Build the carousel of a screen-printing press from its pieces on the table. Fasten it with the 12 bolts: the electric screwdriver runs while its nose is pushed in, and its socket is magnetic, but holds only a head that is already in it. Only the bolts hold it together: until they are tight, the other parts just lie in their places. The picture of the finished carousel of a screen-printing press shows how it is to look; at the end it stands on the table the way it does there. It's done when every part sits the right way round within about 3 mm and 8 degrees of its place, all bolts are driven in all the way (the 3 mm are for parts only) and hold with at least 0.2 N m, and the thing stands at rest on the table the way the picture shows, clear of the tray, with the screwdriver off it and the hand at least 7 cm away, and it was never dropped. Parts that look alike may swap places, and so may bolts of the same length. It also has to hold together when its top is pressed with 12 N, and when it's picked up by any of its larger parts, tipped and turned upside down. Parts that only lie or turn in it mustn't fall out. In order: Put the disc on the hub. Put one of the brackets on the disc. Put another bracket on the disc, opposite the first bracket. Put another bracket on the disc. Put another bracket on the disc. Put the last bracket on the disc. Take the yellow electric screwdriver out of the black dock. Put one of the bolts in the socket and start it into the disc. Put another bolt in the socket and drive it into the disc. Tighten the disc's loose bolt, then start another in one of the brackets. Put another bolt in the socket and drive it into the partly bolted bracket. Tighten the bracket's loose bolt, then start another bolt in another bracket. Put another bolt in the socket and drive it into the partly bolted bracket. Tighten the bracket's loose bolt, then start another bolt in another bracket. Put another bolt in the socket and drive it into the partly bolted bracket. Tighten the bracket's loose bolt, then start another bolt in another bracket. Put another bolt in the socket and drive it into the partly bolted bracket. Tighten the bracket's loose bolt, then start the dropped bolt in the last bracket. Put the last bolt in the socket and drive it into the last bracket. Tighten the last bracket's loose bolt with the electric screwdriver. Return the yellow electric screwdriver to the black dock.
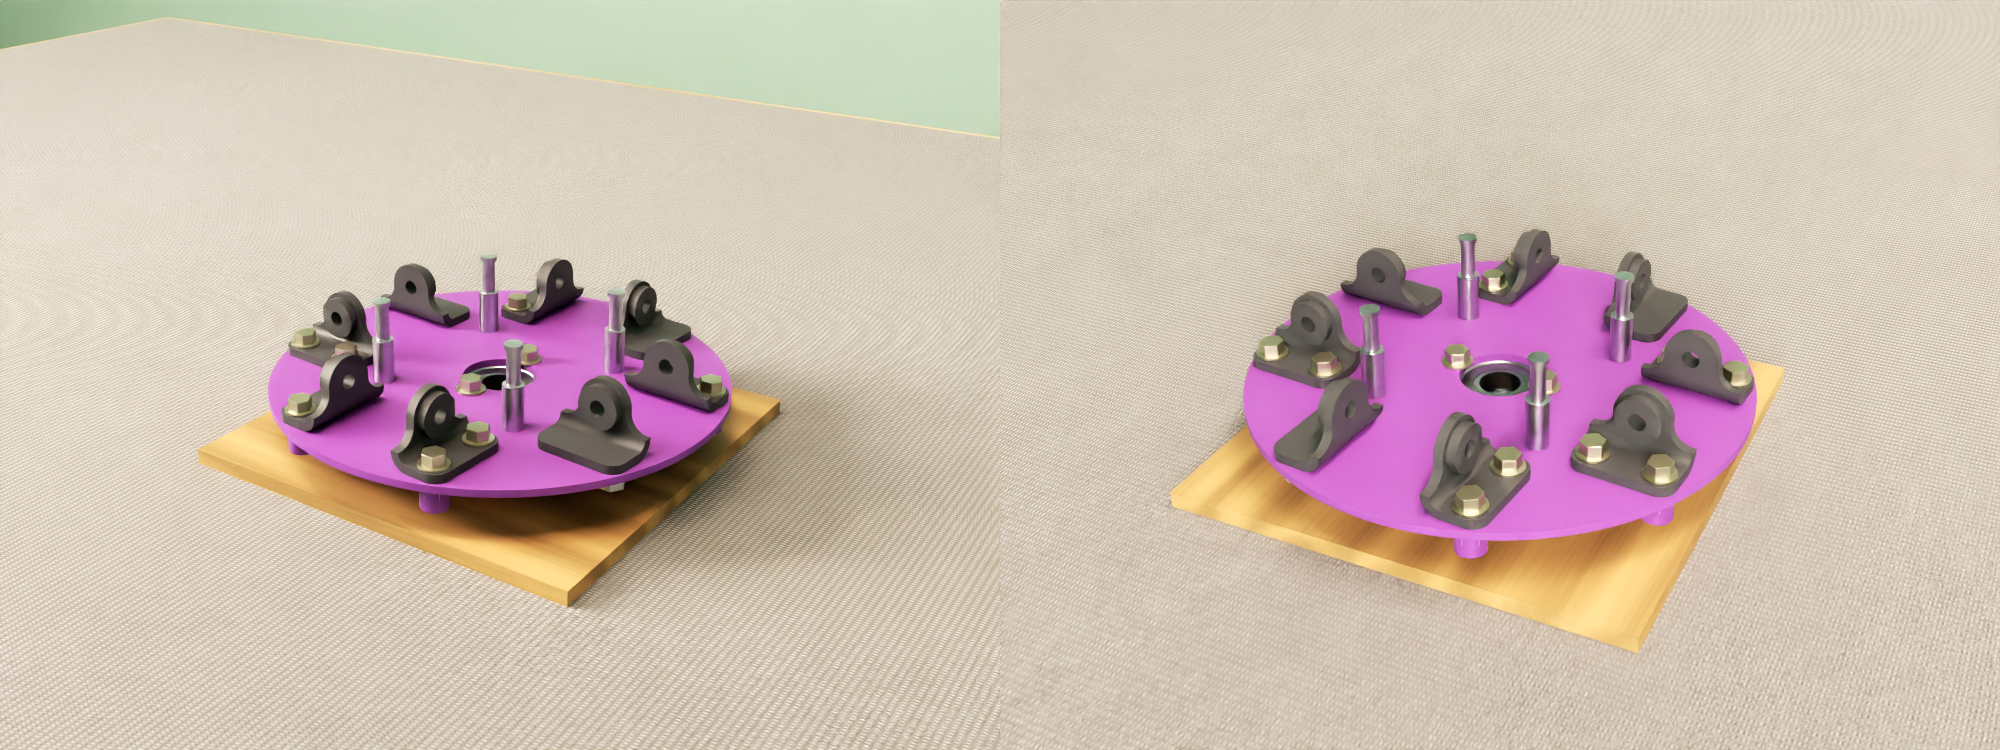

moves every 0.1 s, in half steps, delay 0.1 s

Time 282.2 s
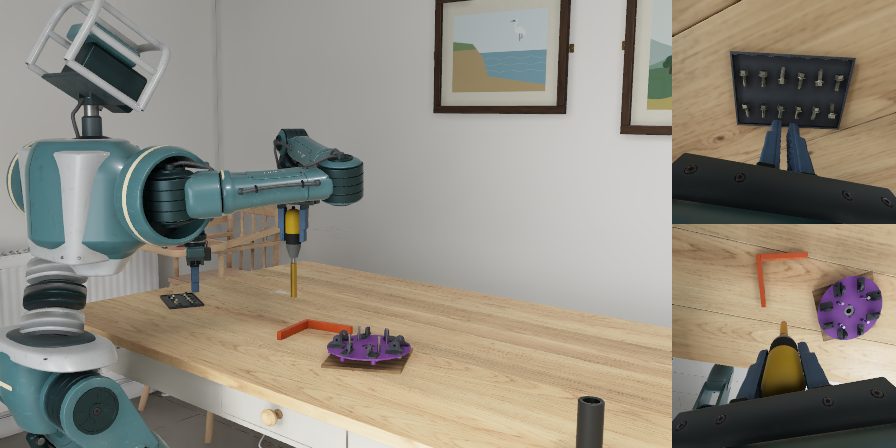C508 R475574700499600500594501467036e502533634 L403628802499600500479500598009e344558759

R433502578
R432500576
R434500573
R444502560
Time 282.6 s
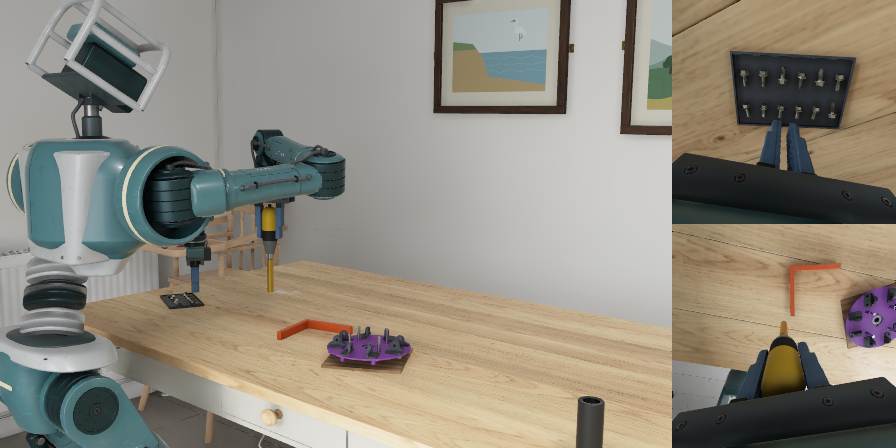C508 R460575717499600499594501467036e492532652 L403628803499600500479500598009e344558759

R469512536
R489516513
R501510502
hold
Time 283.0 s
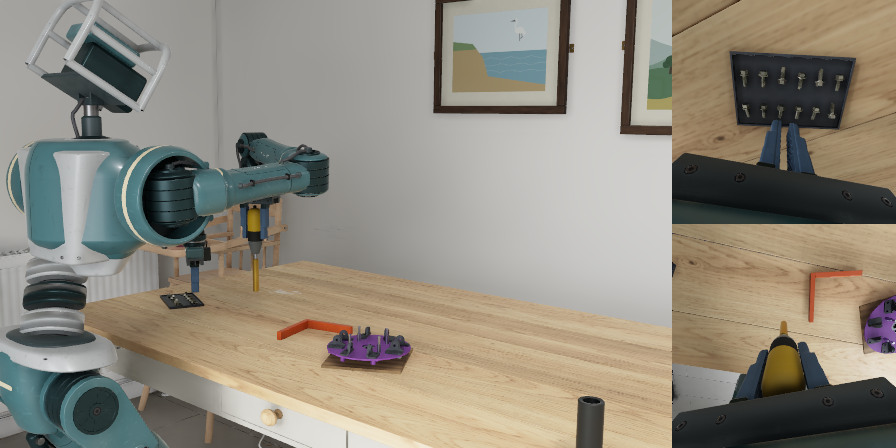C508 R454578723499600500594501467036e488533657 L403628803499600500479500598009e344558759

hold
hold
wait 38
L497506497500496500500
L495516491500492500500
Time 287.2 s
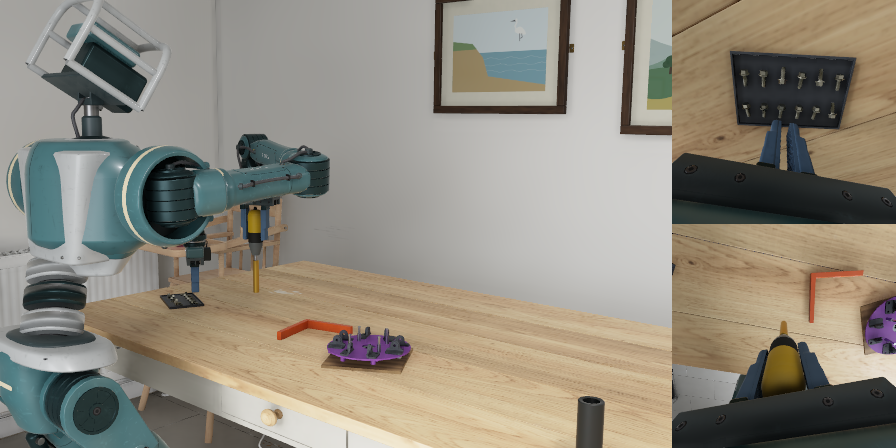C508 R454578723499600500594501467036e488533657 L403629802499600500477500597009e344559759

L495522491500490500500
L496522493500492500500
L498516494500494500500
L498510494
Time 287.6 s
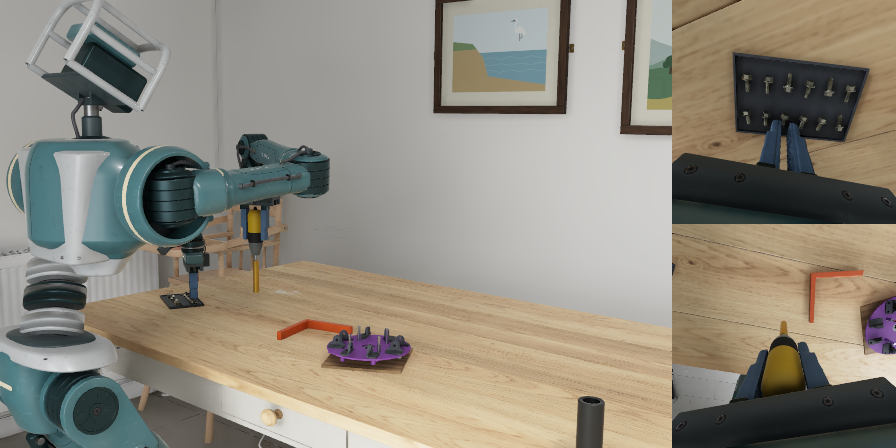C508 R454578723499600500594501467036e488533657 L402633801499600500472500596009e343560759

L499506498
L500506500
L502506499
hold
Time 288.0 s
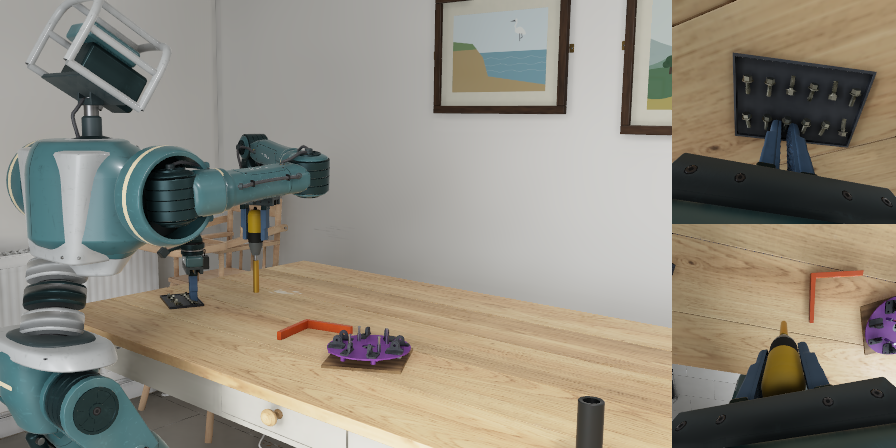C508 R454578723499600500594501467036e488533657 L402634800499600500472500596009e343561758

hold
L498500501500500500491
hold
L500500500
hold
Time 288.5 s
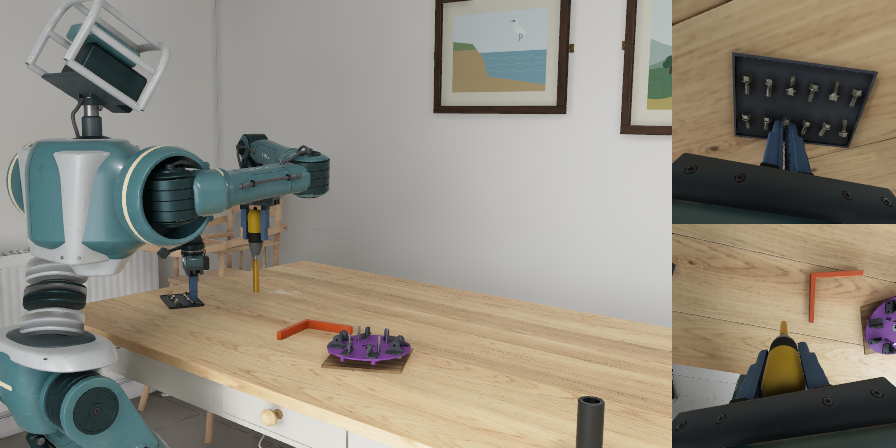C508 R454578723499600500594501467036e488533657 L402634800499600500472500596004e343561758

hold
hold
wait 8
L498490501
L496474501
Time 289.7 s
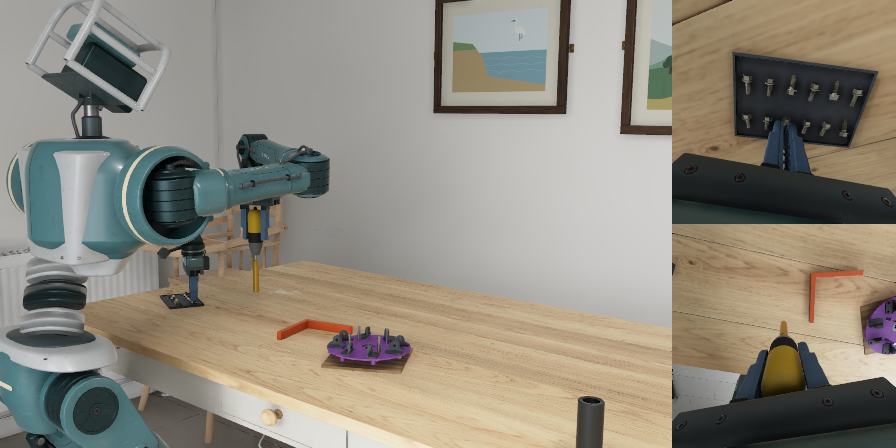C508 R454578723499600500594501467036e488533657 L402633800499600500472500596004e343561759

L502462493496494499500
L512462482491488498500
L530474458480474495500
L548488434467458493500
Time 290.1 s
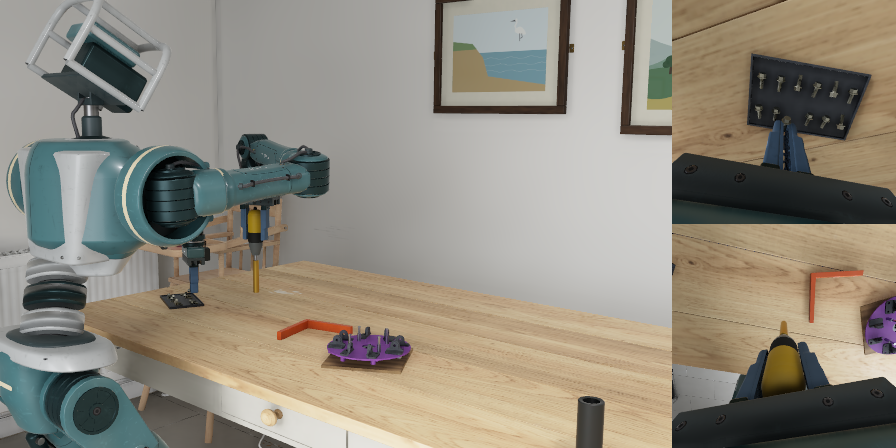C508 R454578723499600500594501467036e488533657 L406626794502599489459511590004e343559759

L561500416458448491500
L567504406454444492500e521520494
L570500403451442497500
L569498405448444500500
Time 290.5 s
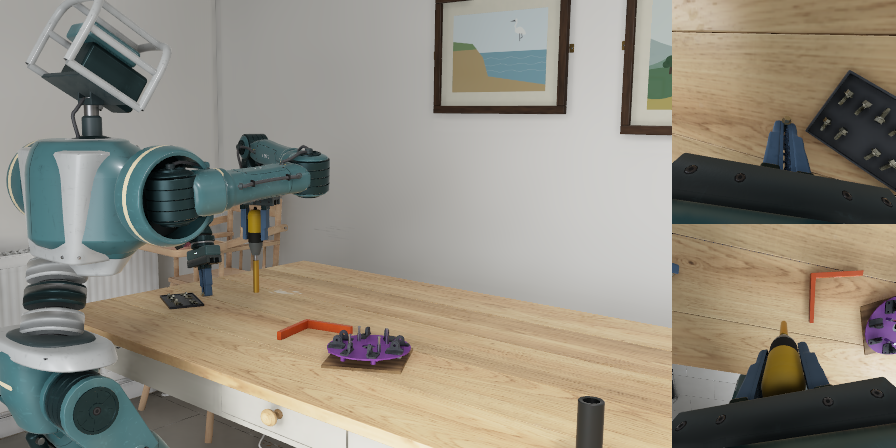C508 R454578723499600500594501467036e488533657 L419626777514592464431535563004e348563758

L567496406445448505500
L565494407445450510500
L564494405443452512500
L565494407442454515500e526534482
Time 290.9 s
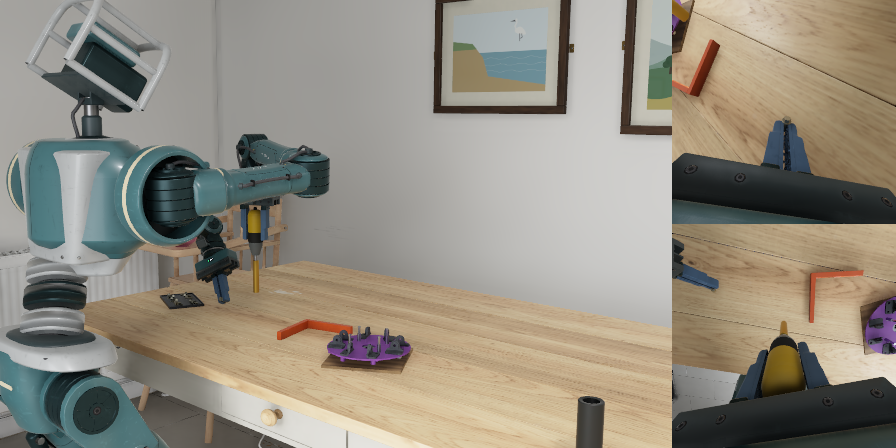C508 R454578723499600500595501467036e488533657 L433625757528573438413546516004e353571754

L561494410439460520500
L558492411438464522500
L556492411438468524500
L560492412437472526500
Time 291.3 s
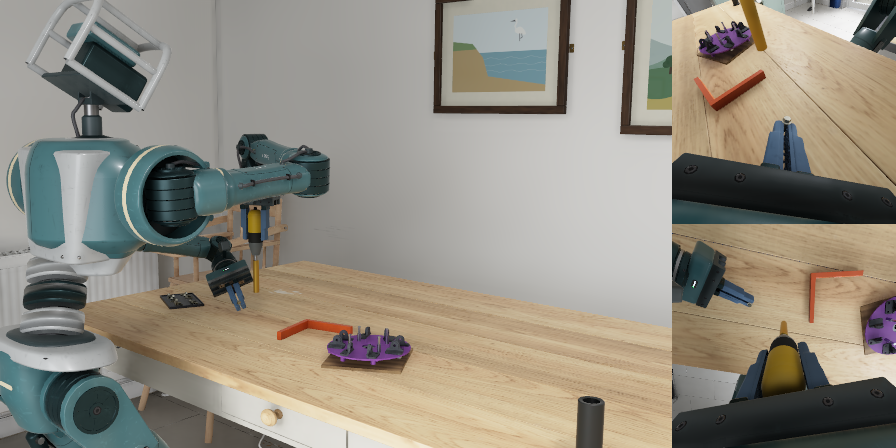C508 R454578723499600500595501467036e488533657 L448623736539542418408524469004e360579749

L557492423443478525500
L550490436452484522500
L534482459468488513500e516514485
L515476481485494506500
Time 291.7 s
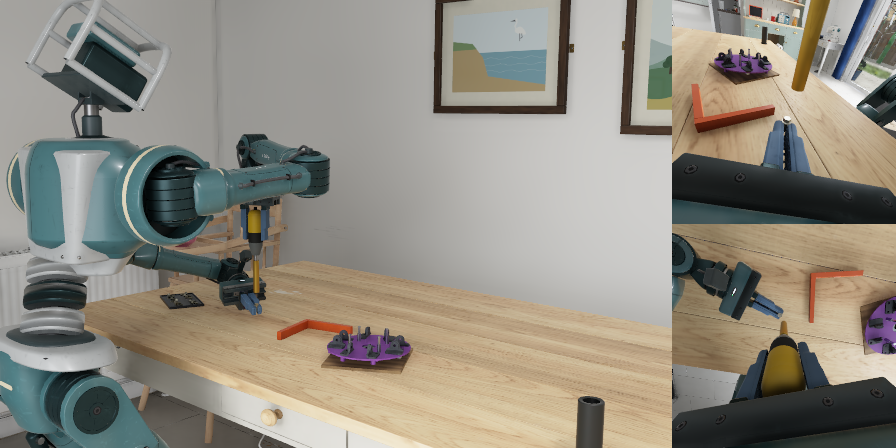C508 R454578723499600500594501467036e488533657 L457620725544521413411500455004e367585742

L503480495
hold
hold
hold
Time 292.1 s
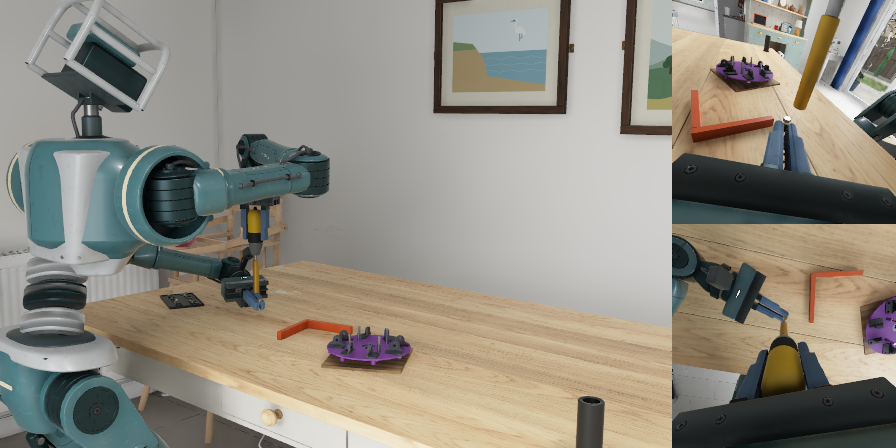C508 R454578723499600500594501467036e488533657 L457618725544521413411500455004e366585743

hold
hold
hold
hold
hold
L500498500
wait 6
L498500499
L496494495
L494490493
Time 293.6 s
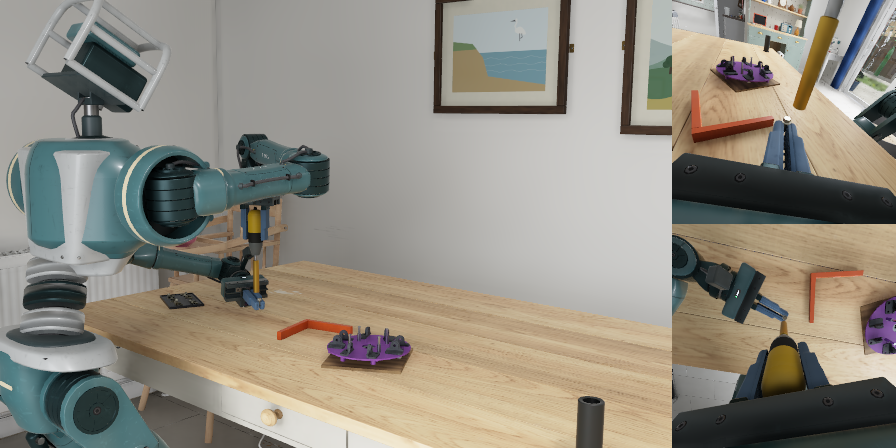C508 R454578723499600500594501467036e488533657 L457618724544521413411500455004e365585743

L495488495
L495490497
L497492497
L496492495
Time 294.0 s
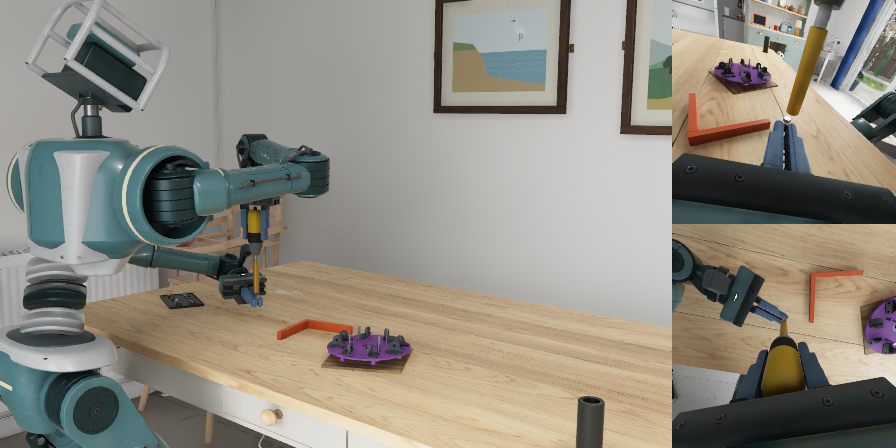C508 R454578723499600500594501467036e488533657 L456616723544521413411500455004e363585744

L497492497
L496494499
hold
hold
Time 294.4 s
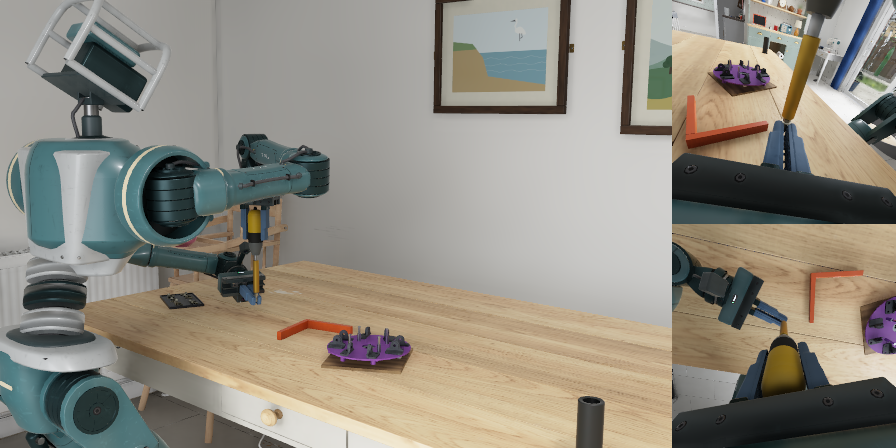C508 R454578723499600500594501467036e488533657 L455615723544521413411500455004e362585745

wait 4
L502500499
hold
L501500498
hold
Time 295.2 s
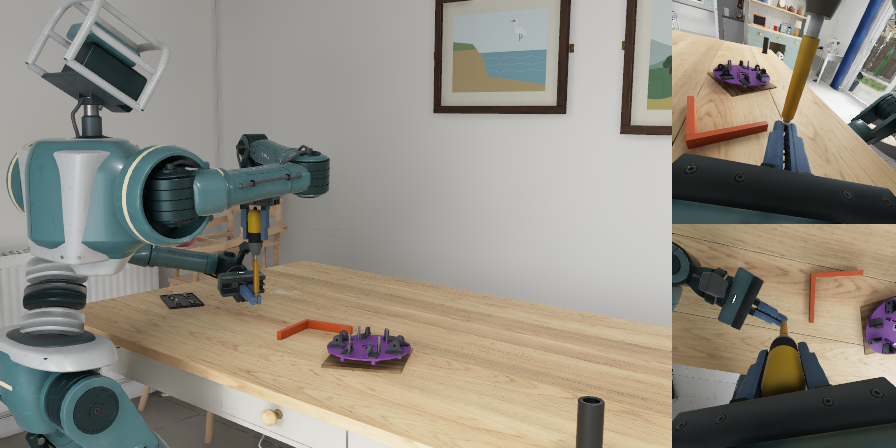C508 R454578723499600500594501467036e488533657 L455615723544521413411500455004e362585745

hold
L500500500
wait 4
L501498502
hold
hold
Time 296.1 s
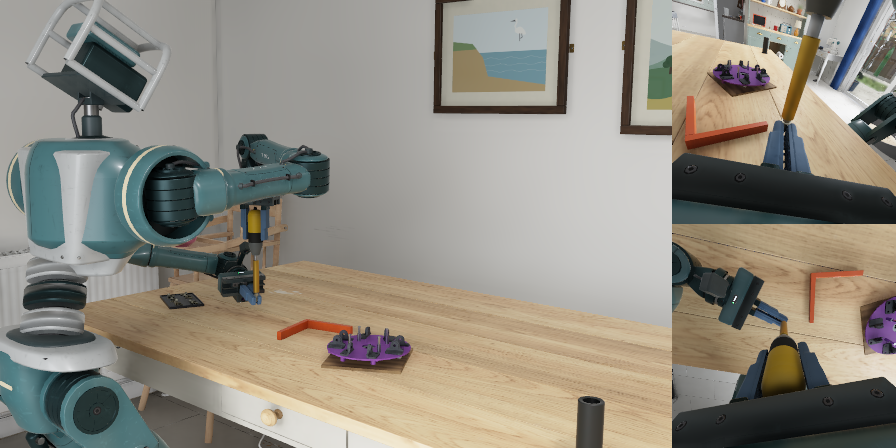C508 R454578723499600500594501467036e488533657 L456614723544521413411500455004e362584745

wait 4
L498498501
L498492501
L500488500
L500484500
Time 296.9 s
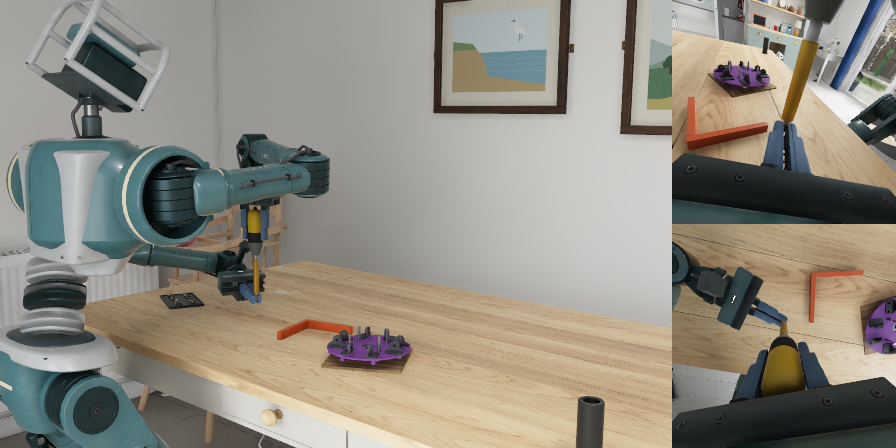C508 R454577723499600500594501467036e488533657 L455614723544521413411499455004e362584745

L500484500
hold
hold
hold
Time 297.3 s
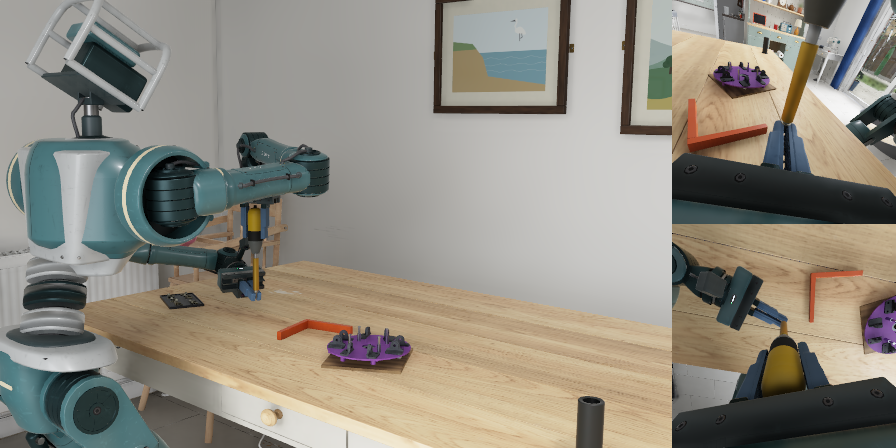C508 R454577723499600500595501467036e488532657 L455612723544522413411500455004e361584745

hold
Le500512492
hold
hold
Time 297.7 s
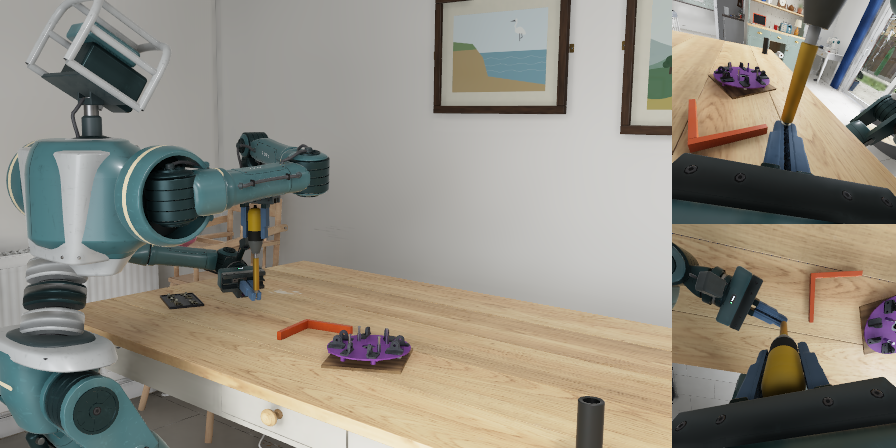C508 R454577723499600500595501467036e488532657 L455612723544521413411500455003e361585744

hold
hold
hold
hold
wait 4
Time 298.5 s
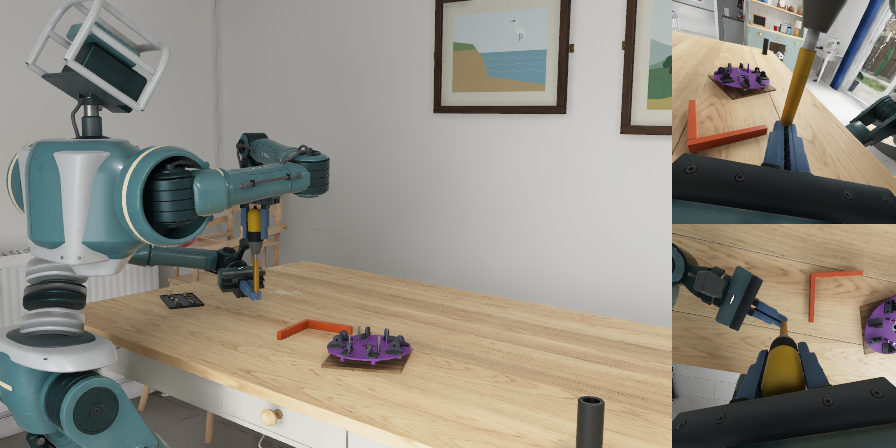C508 R454577723499600500595501467036e488532657 L455612723544521413411500455003e361585744

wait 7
L500498500499500498515
hold
hold
hold
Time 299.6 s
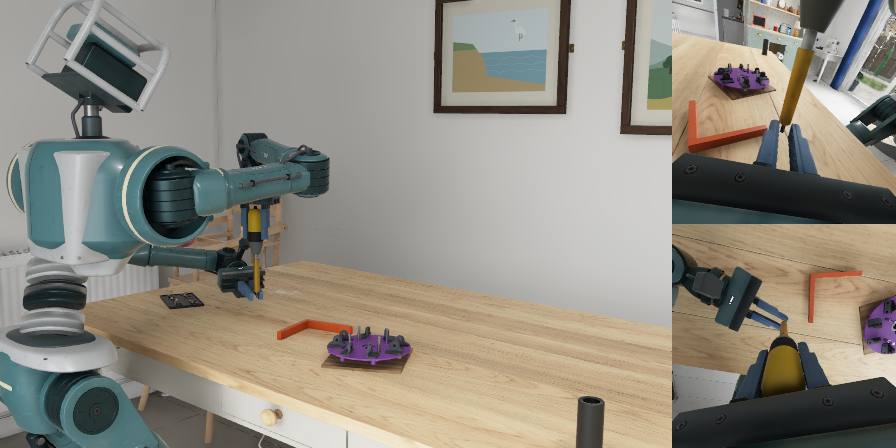C508 R454578723499600500595501467036e488533657 L456611723544520413411501455018e362585744

R500490500 L495504505
R501478502 L490504517
R511472495 L484506530504500499494
R529476477 L476508540512504497500
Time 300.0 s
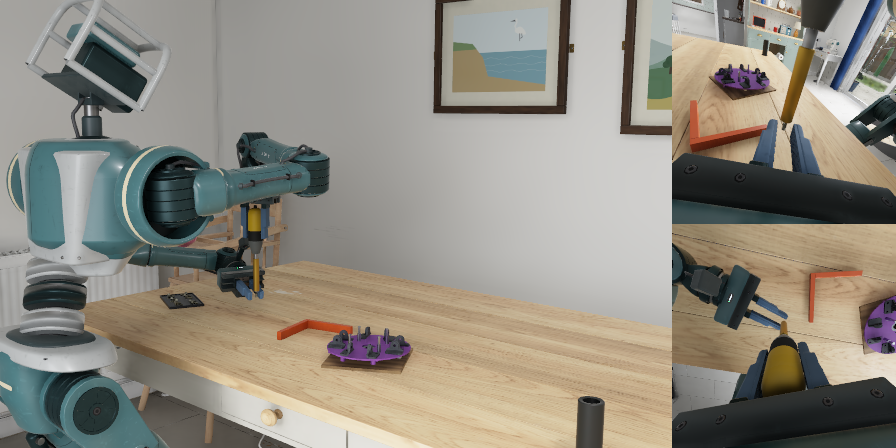C508 R455575723499600500595501467036e489531656 L454612725544521413411500455018e361585745

R551488458 L470514546523508491500
R565502444 L463516552537514485500
R573508435 L454518557548518480500
R579506434 L449518562554520478500
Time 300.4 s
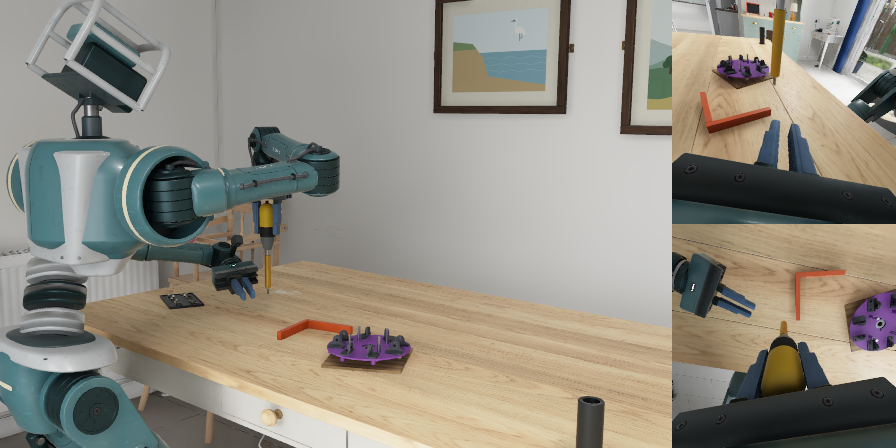C508 R468575712499600500594501467036e498532644 L446615737540538416408520466012e358580749

R579504434 L450518564555522480500
R579506434 L453518568553526481500
R578508432 L453516570551530483500e479464521
R577506436 L453514568550532486500
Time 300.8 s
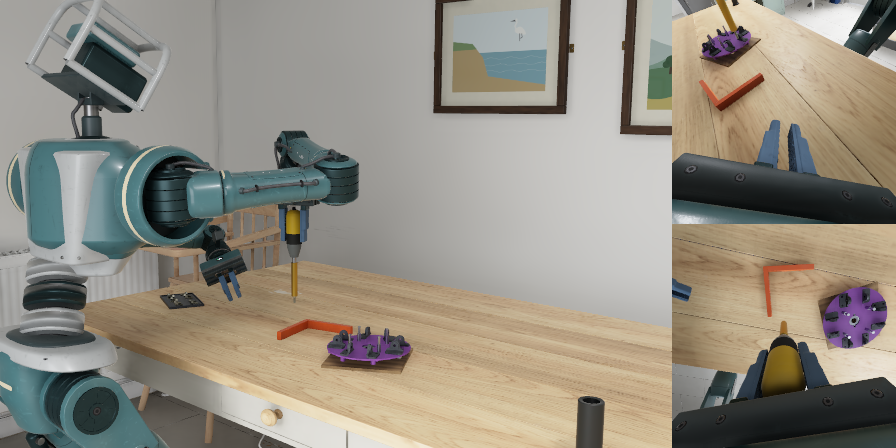C508 R485576698499600500595501467036e505534626 L435619751532563430409542495012e352574753

R580504438 L451514570551534488500
R579504442 L451516570549536490500
R579506442 L451516570547540491500
R580504440 L451514570546542493500
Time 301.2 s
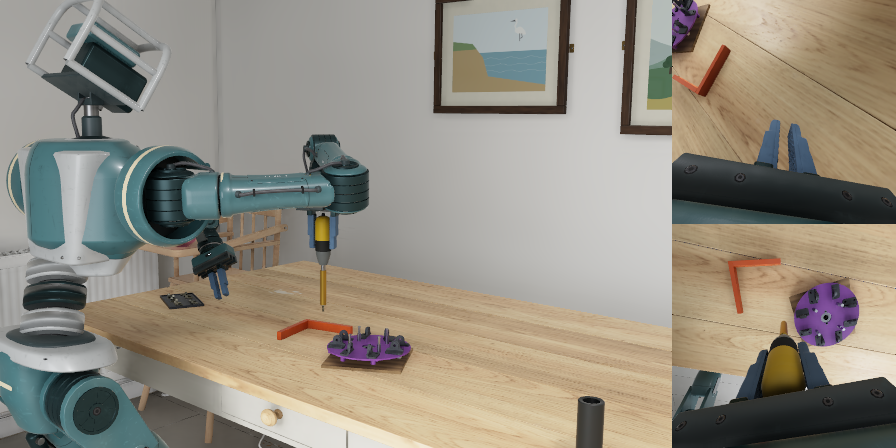C508 R502578685499600500595501467036e507536611 L425622766523583449417544535012e347568756

R579504440 L451514570545542498500
R574504446 L450514573544544500500
R558504456 L451514570540546503500
R541502468 L449514571541548505500e483476507
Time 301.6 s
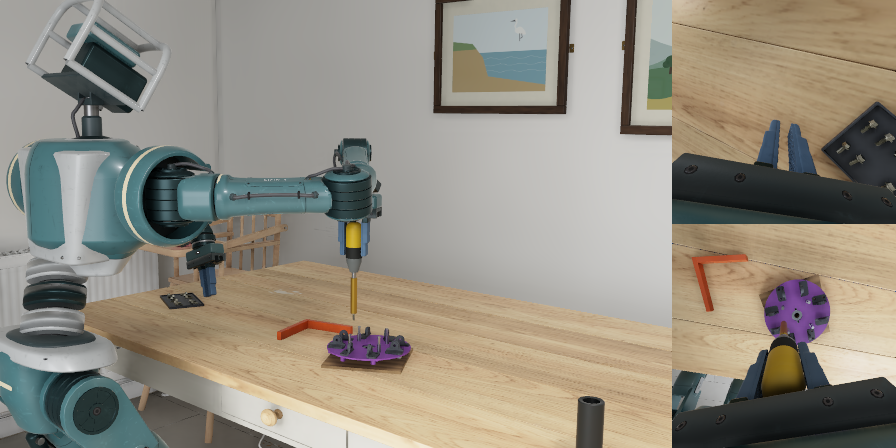C508 R516579674499600500594501467036e507537600 L416625779512594469432530567012e344565757

R523502479 L454510565538546508500
R510500491 L460506557534540509500
L470504546527530507500
L480502533518520503500
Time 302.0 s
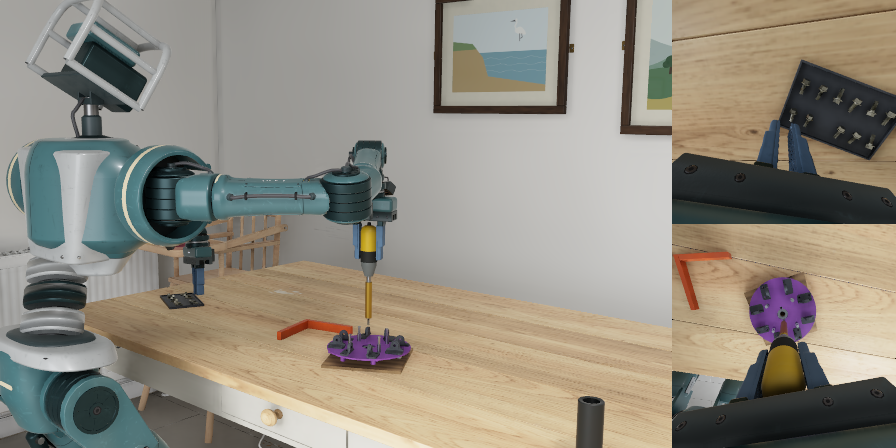C508 R520580671499600500595501467036e507537598 L405627793500600495459504591012e341561758

L490502517509512502500
L496502507504506501500
hold
hold
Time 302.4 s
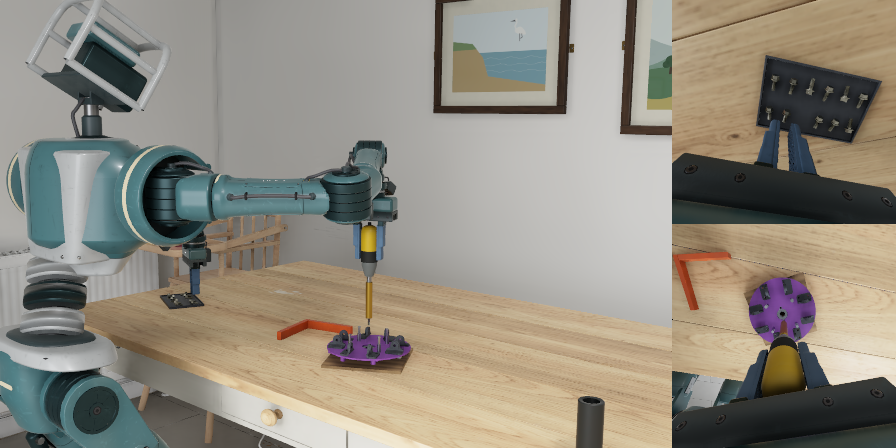C508 R520579671499600500594501467036e507537598 L404628795499600500464500593012e340561758

hold
hold
hold
hold
hold
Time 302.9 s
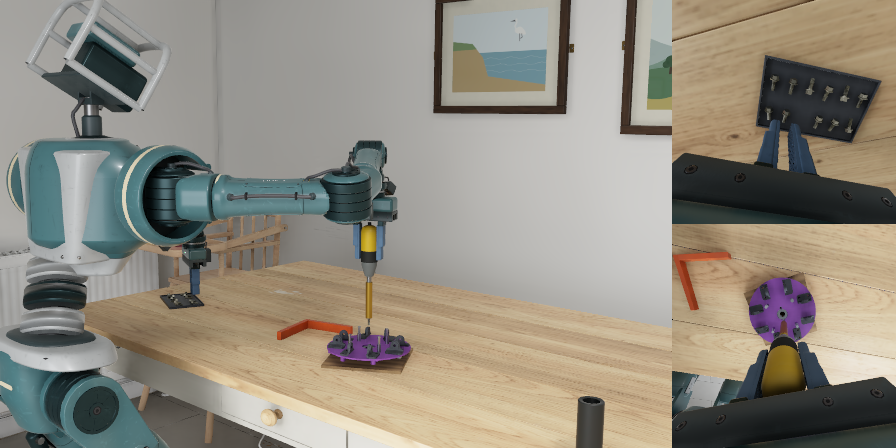C508 R520579671499600500594501467036e507537598 L404628795499600499464500593012e340561758

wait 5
R498502499
R493512496
R491522492
R495528491
